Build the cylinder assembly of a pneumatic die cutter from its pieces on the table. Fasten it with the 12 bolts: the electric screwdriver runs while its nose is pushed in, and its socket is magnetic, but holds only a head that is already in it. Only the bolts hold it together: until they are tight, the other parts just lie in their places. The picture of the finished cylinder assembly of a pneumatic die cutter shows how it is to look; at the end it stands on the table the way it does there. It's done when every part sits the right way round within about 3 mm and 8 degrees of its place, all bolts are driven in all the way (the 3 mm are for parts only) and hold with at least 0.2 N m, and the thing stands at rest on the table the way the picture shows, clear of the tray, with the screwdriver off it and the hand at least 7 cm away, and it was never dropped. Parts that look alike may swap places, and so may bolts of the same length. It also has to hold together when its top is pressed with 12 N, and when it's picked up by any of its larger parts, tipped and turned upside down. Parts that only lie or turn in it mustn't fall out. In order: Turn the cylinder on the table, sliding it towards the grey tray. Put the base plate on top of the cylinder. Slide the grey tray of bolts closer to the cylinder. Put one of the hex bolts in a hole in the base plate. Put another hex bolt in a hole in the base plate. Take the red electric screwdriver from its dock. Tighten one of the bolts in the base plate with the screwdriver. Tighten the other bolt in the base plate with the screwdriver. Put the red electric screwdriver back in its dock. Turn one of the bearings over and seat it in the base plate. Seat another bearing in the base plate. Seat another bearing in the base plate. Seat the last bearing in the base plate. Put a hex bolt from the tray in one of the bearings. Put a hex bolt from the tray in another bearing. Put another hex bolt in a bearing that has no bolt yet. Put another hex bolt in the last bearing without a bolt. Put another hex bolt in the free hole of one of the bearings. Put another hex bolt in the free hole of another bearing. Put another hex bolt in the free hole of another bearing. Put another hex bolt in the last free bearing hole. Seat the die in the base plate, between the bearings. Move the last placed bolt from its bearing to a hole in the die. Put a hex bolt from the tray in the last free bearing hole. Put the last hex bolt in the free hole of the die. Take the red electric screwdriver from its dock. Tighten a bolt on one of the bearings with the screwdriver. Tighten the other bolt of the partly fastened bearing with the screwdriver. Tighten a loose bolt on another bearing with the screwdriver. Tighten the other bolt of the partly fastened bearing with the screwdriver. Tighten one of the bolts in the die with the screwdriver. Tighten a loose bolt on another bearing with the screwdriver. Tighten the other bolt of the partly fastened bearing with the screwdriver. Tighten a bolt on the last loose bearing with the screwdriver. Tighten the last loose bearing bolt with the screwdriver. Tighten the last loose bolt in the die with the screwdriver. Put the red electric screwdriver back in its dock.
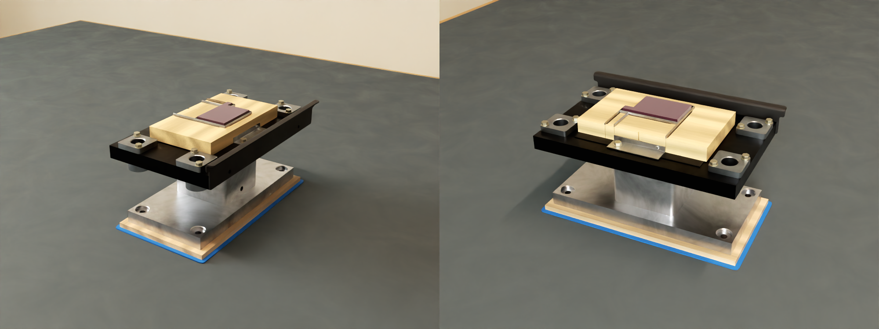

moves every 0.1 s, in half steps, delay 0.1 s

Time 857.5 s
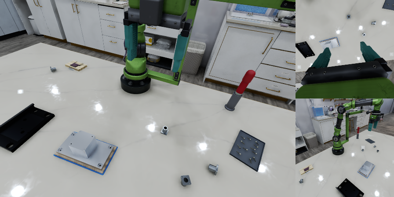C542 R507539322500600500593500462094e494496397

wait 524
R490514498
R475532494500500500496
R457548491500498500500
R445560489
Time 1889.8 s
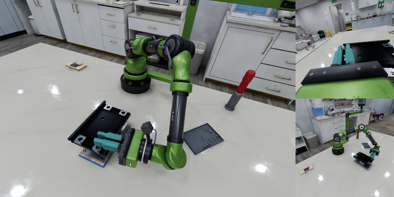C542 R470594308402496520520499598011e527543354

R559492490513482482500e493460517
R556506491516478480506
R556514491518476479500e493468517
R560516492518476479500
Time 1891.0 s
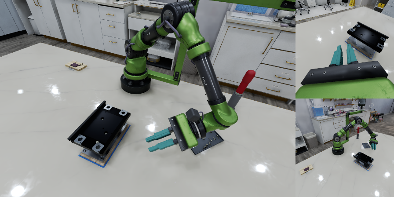C542 R509598305411541479464467587017e524524364

R565516513518476477500
R564518519518476477500
R565518521518476479500
R567518524518476479500
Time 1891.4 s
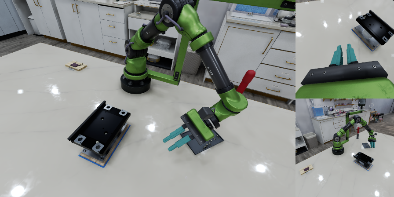C542 R524602308424558470444464574017e522520367

R565518523516478476500
R563518523516478476500
R560516527518476479500
R560512529518476479500
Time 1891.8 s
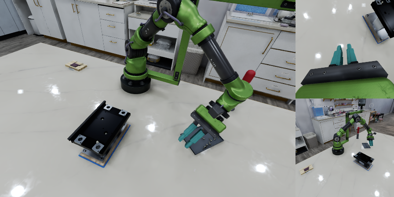C542 R538606313441574467426467558017e520518368

R560510531518476477500
R560512531516478476500
R559512532516478478500
R559510534518476479500
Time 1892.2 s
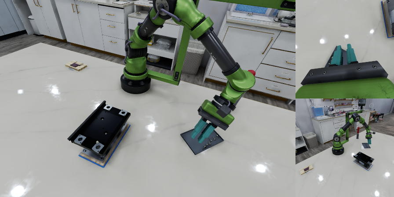C542 R551608320460586469412474540017e517516369

R557510534518476477500
R555510534518476477500
R553510535518476479500
R548510537516476478500
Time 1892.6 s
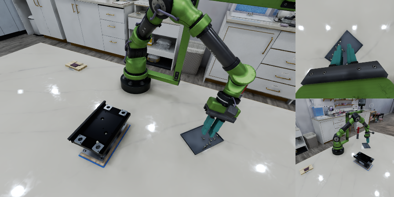C542 R564610327480595475403485520017e514515368

R543518534516480480500
R534528526513484484500
R519530518508490489500
R507526509
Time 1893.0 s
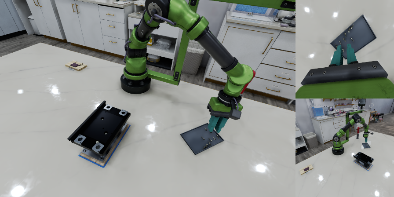C542 R573615334497599485400498504017e512517365

R499518504
R498512502
R500506500
R500504500
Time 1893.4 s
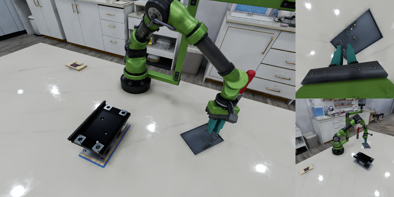C542 R574619336499599486400500503017e512519363

hold
hold
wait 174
R500500500500498500493
R504508499500496500500
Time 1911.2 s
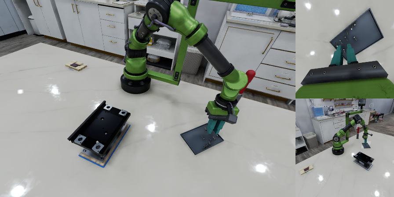C542 R574619336499599486400500502017e512519363

R511518498502494500500
R509520497502494500500
R505516497
R501510496
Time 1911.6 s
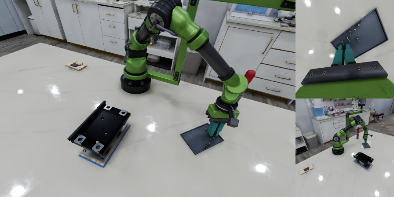C542 R575623335500599487400500498010e514522361

R500506498
R500504498
R500504500
hold
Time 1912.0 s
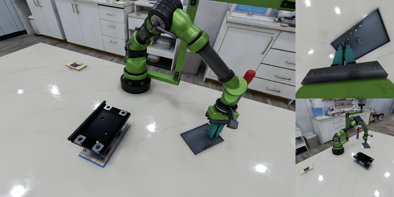C542 R576624335500599487400500498010e514523361

hold
R500500500500500500489
hold
hold
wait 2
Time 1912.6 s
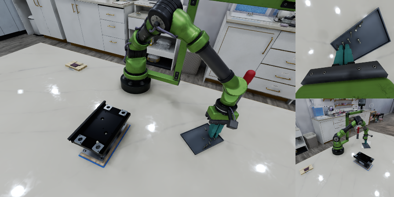C542 R576624335500599487400500498006e514523361

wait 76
R500494502
R497472506
R488450508499504504500
R468444509498514512500
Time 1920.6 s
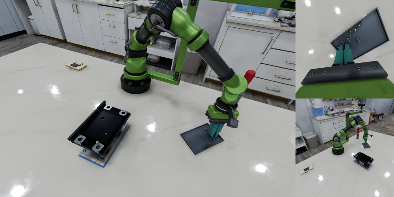C542 R575622336500599487400500498006e514521362

R452448508497522520500
R442460506496526526500
R438470504496526526500
R435476501496526526500
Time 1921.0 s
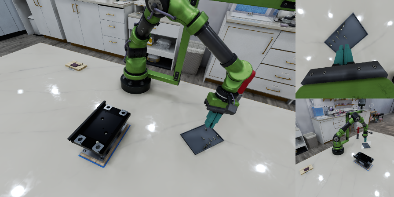C542 R566611337485598485402487513006e512514369

R435476501496526526500
R437476499494526525500
R439476500494526525500
R441478500492526525500
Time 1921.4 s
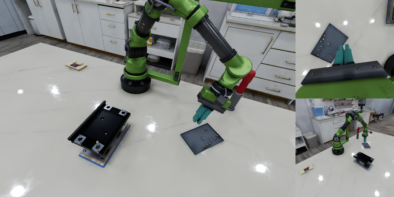C542 R552605337465593486410471532006e512511373

R441478500492526525500
R440482504492526525500
R440484504490526525500
R440484506488526524500
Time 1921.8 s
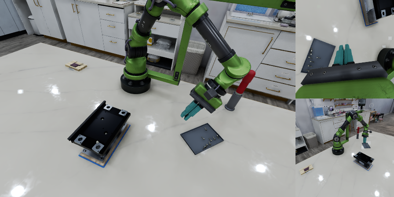C542 R541601337448585489423459549006e513509375

R442484506488526524500
R442484504488524524500
R440484504487524526500e499504494
R440486504487524526500
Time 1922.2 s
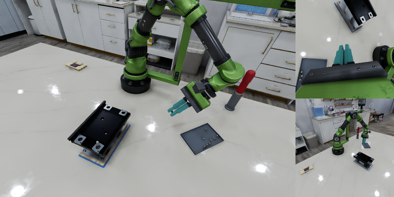C542 R528597339432573494442452566006e514509376

R440488504488524524500
R442488504486524524500
R444488505484524524500
R446488505484522524500
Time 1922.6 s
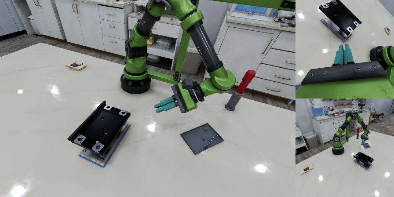C542 R513594340418557502468451581006e514510375

R444488507485522526500
R444490507483522526500
R444492507483520526500
R444494507483520526500
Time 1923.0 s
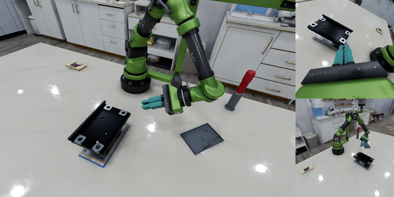C542 R501592341410542510491458590006e515511373

R444496507481520525500
R444496507482518523500
R444496505481518525500
R444498505481518525500
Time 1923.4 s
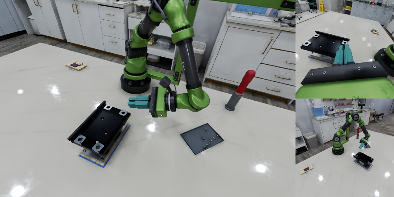C542 R490590342406528518509469595006e515514370

R446500505481518525500
R446502505481518525500
R449504503481516525500
R457512503482512521500
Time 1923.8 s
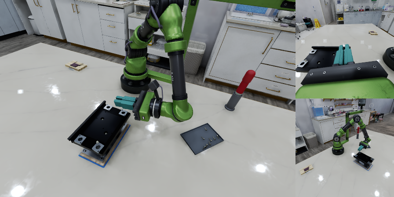C542 R477590344405511530529489595006e514518365

R467518502487510516500
R482520501494506509500
R496518501
R500512500
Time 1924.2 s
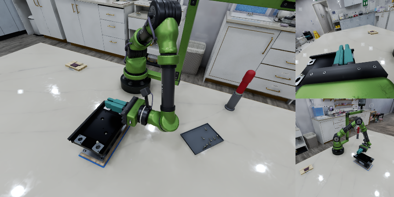C542 R469594344407502537537502593006e514524359

R502508500
hold
hold
R500502500
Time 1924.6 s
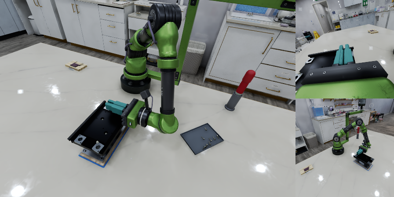C542 R469595344407502537537502593006e514525358

hold
R500500502
R500498500498500500500
R500500500
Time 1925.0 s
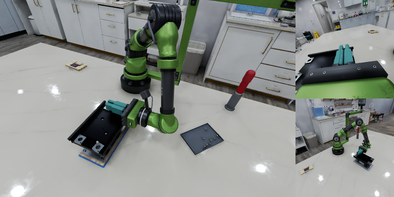C542 R469596344407502537537502593006e514525358

hold
R500500500
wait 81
R500502500
R500504502
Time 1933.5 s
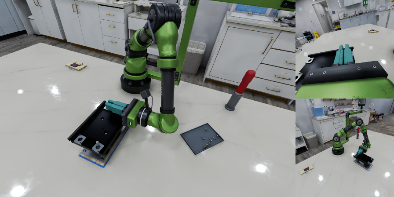C542 R469596344407503537537502593006e514525358

hold
hold
R498502500
R500504500e493502495
R502506502
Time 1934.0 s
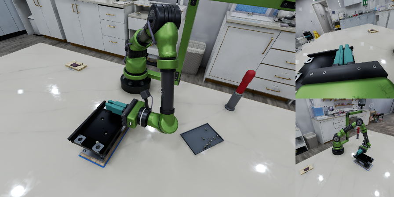C542 R469596345407503537537502593006e514526358

R502506502
R500500500
hold
hold
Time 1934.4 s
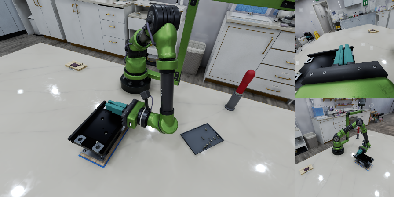C542 R469596345407502537537503593006e513526357

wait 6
R502500500
hold
R500502500
R500502498
R502502498
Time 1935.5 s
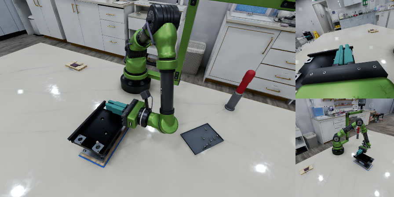C542 R470596345407502537537502593006e513526357

R502502500
R502502502
R501502504
hold
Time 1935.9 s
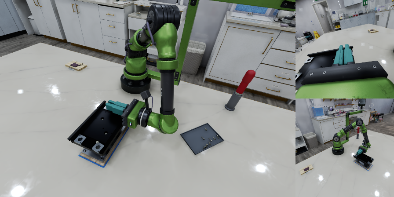C542 R470596345407502537537503593006e513526357

R498500502
hold
R498502500
R498502498
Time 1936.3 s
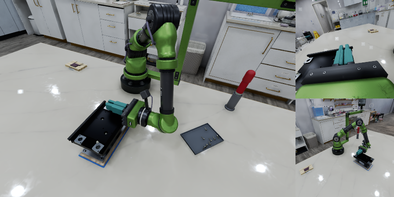C542 R469596345407503537537502593006e513526358

hold
R501502496
R502500498
R502500500
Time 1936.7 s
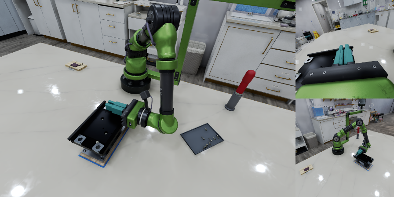C542 R469597345407503537537502593006e513526357

hold
hold
hold
hold
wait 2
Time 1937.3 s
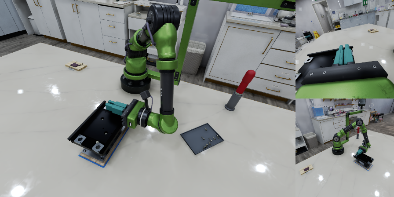C542 R469597345407503537537502593006e513526357

Re559506520
hold
R502500500
hold
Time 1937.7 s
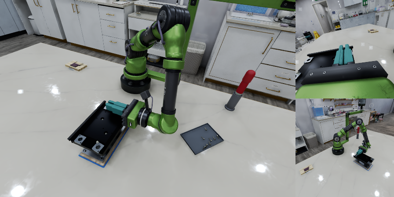C542 R470597345407502537537502593006e520527360

R500502500
R498504498
R498504498
R498504498
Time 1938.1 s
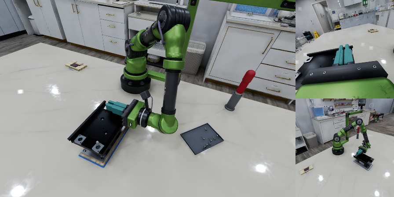C542 R469597345407503537537502593006e520527360

R500506500
R502506500
R502504500
hold
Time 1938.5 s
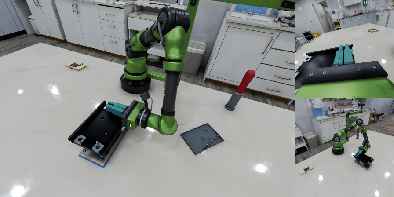C542 R469598345407503537537502593006e520528359

R500500500
hold
hold
hold
hold
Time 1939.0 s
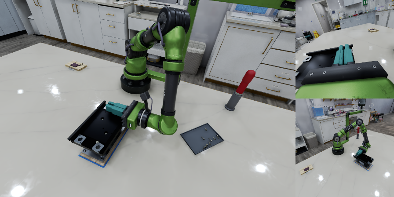C542 R469598345407503537537502593006e520528359

hold
hold
hold
hold
R500500500500500500515
R500500500500500500506
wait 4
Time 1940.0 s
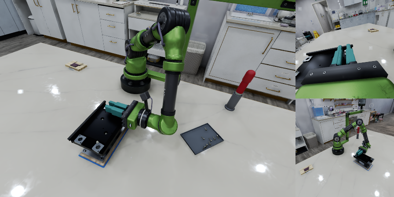C542 R469598345407503537537502593012e520528359

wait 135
R504490499
R513470494
R526462490505496497500
R540474491510486490500e502470527
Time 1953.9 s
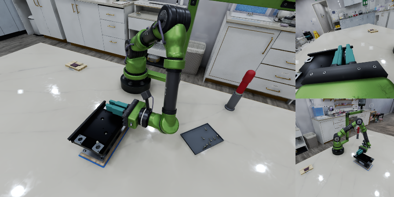C542 R471595344407503537537502593012e521526361

R550490492515480482500e494470523
R550502494516476478500
R550512494518476479506e495480517
R550516494518476479500e488484510
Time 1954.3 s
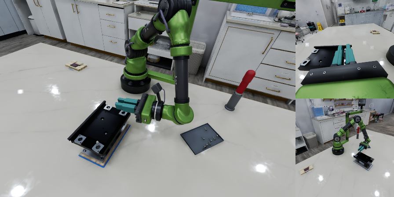C542 R480592342404511524523490597012e521520367

R550514492518476479500
R550516490518474479500
R552516493516474476500
R552514495516476476500
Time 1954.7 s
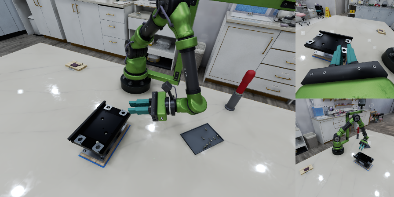C542 R492596341403525508502474597018e520517369

R554512495518476477500
R554514495518474477500
R554514493518474479500
R554516495518476479500
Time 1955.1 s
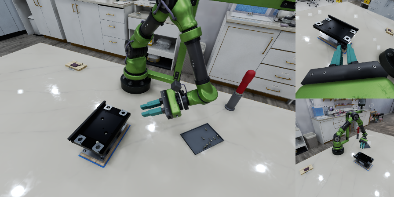C542 R503599339409541495478464590018e519513373

R554516493516476476500
R552514493516476476500
R552514495518476477500
R551516497518474477500
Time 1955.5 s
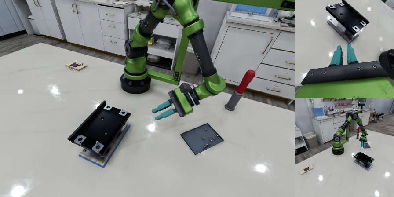C542 R515602338419557485455458579018e518511375

R553516497518474479500
R553516497518476479500
R555516497516476476500
R557514500516474476500
